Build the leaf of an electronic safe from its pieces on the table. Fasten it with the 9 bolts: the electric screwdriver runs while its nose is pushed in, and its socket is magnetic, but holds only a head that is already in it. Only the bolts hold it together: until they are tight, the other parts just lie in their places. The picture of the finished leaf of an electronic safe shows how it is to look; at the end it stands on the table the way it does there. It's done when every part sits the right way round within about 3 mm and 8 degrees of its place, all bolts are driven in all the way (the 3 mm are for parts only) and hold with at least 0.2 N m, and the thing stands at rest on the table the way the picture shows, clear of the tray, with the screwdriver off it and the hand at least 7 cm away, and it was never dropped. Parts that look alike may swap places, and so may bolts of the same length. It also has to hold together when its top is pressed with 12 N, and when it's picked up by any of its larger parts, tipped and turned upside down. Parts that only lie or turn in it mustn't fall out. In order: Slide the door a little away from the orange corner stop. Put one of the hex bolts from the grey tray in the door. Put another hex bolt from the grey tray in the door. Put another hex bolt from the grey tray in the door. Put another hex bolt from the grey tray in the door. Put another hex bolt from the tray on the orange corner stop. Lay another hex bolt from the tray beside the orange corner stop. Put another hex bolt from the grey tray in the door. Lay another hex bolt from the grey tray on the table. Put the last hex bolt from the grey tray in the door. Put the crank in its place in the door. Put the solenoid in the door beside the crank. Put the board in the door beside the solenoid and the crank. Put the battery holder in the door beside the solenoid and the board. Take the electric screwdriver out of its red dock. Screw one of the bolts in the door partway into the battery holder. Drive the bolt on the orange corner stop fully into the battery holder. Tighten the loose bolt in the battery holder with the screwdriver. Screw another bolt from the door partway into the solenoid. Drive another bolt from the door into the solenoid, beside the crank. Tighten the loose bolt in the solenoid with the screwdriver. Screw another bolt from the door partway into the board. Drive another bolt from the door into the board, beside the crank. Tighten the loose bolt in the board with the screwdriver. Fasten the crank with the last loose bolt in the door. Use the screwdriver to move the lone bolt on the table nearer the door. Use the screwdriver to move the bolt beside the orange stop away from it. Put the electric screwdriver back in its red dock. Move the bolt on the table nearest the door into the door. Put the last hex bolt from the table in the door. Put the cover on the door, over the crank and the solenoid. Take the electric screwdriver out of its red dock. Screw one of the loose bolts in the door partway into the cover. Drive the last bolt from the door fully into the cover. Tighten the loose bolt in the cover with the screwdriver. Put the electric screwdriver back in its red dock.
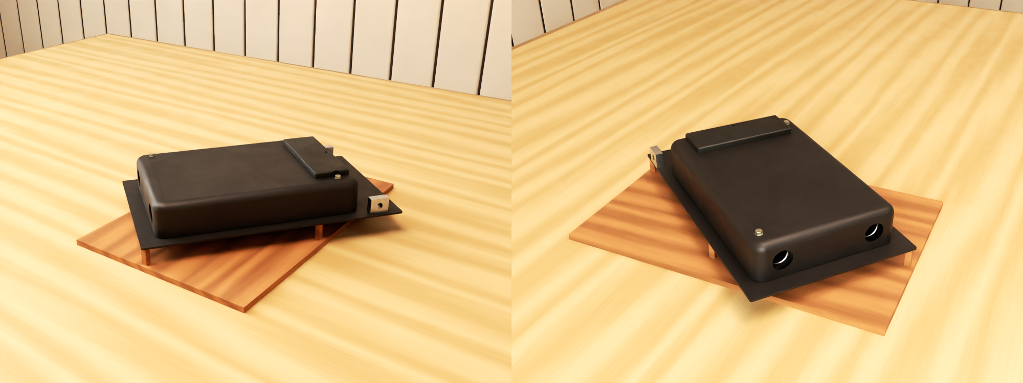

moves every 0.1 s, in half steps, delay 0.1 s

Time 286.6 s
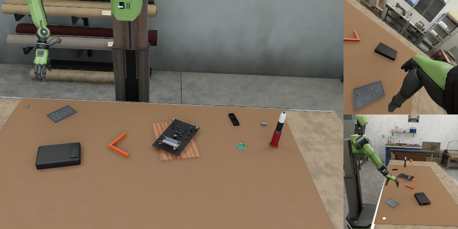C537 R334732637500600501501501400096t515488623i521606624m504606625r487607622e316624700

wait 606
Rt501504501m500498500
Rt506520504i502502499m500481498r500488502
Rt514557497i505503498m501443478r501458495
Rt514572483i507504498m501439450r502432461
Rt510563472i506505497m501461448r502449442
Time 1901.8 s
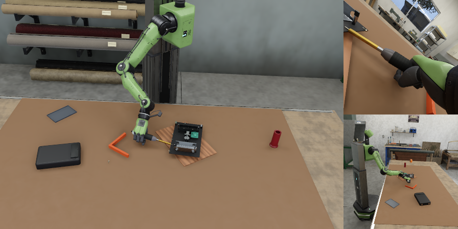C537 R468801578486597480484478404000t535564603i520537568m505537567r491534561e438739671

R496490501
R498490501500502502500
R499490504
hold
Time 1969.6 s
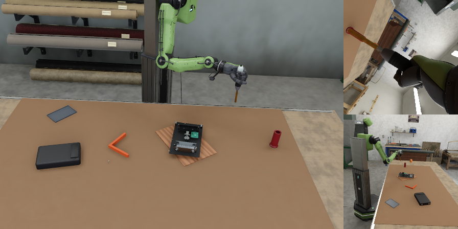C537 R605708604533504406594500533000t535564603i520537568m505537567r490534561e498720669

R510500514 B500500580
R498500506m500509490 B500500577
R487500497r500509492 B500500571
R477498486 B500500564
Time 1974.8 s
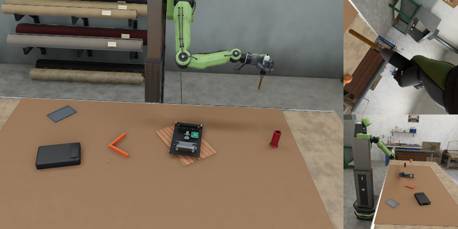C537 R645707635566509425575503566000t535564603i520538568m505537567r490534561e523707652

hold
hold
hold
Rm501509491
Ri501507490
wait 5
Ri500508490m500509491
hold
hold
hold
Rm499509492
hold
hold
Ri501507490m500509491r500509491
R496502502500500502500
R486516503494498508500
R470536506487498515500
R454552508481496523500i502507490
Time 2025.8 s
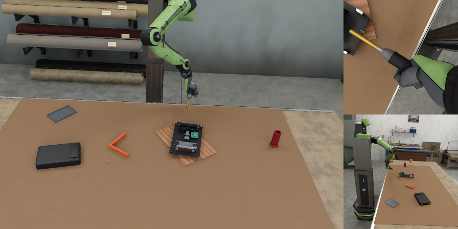C537 R552770663587547484456588518000t535564603i520538568m506537567r490534561e478674646

R501552490496500485500
R499562496496500483500
R498560504498500486500
R496552512498500488500
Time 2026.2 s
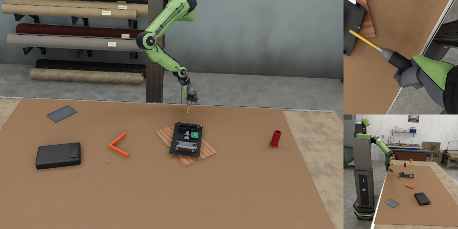C537 R553783662592535483467593516000t535564603i520538568m506537567r490534561e470688662

R496536514499500492500
R497516510
Rm500510492
hold
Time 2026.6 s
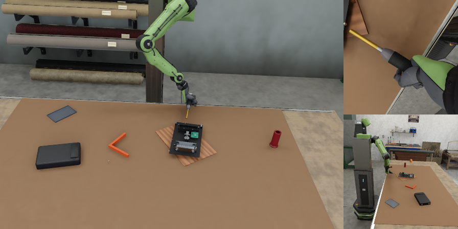C537 R553788664594531483472595516000t535564603i520538568m506537567r490534561e469694668

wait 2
Ri502507490
hold
Rm499509492
hold
Ri501507490
hold
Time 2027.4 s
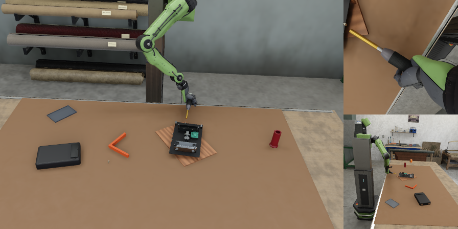C537 R552787664594531483471594516000t535564603i520538568m505537567r490534561e469693668

hold
hold
Rm500509492
Ri500507490
hold
hold
hold
Rm501509492
hold
hold
hold
Ri501507490
hold
hold
hold
hold
Rm499509491
hold
hold
hold
hold
hold
hold
hold
Rm501510492
hold
hold
hold
hold
hold
Rm500509492
Ri502507490
hold
hold
hold
Rm499509492
Ri501507490
hold
hold
Ri500507490
hold
hold
Rm500509492
hold
hold
hold
Rm501509492
hold
hold
hold
hold
Ri501507489
hold
hold
Rm500509492
hold
Ri501507490
hold
Rm499509492
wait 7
Rm501509491
hold
hold
hold
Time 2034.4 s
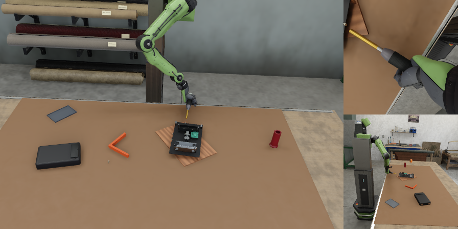C537 R552787664594531483471594516000t535564603i520537568m506537567r490534561e469693668

hold
hold
hold
Rm500510492
hold
hold
hold
hold
hold
Rm499509492
hold
hold
hold
hold
hold
hold
Rm500509492
hold
hold
hold
Rm501510492
hold
hold
hold
hold
Ri501507491
hold
Rm500509492
hold
hold
hold
hold
Ri501507490m499509492
hold
hold
hold
hold
hold
hold
Rm500509491
hold
hold
hold
Rm501509492
hold
hold
hold
hold
hold
hold
Rm500509492
hold
hold
Rm499509492
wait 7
Rm500509492
hold
hold
Ri500507490
Rm501510492
hold
Ri501507490r500509491
hold
hold
Rm500509492
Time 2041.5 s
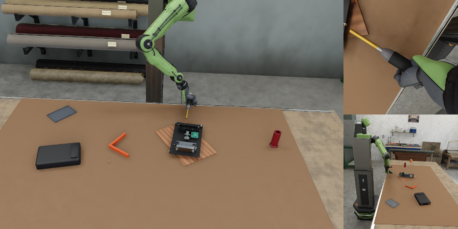C537 R552787664594531483471594516000t535564603i520538568m505537567r491534561e469693668

hold
hold
hold
Rr499509491
hold
Rm499509492
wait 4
R499504496498500502500
R497508490
R498512488
R496512485498500502500
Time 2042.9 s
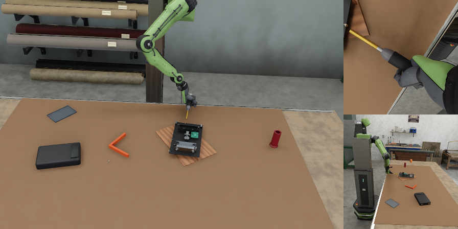C537 R552789662593531483471595515000t535564603i520538568m505537567r491534561e469694668

R497510490498500502500m501509491
R497508492
R499506494498502502500r499509491
R499504494i501507490
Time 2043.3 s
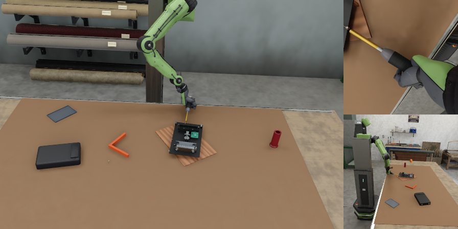C537 R552791660593531482472595514000t535564603i520538568m506537567r491534561e470695668

R499502496
hold
hold
hold
hold
Rm500509492
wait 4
Rm499510492
hold
hold
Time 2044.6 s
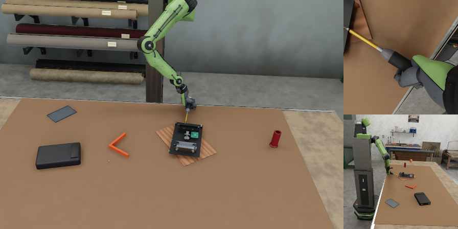C537 R552792659593531482471595514000t535564603i520538568m505537567r491534561e470696669

hold
hold
hold
Rm500509492
hold
hold
hold
Rm501509492
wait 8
Rm499509491
hold
hold
hold
hold
hold
hold
hold
Rm501510492
hold
hold
Ri501507489
hold
hold
hold
hold
Rm500509492
hold
Ri501507490
hold
Rm499509492
hold
hold
hold
hold
hold
hold
hold
Rm500509492
hold
hold
Rm501509492
hold
hold
hold
hold
R498494500
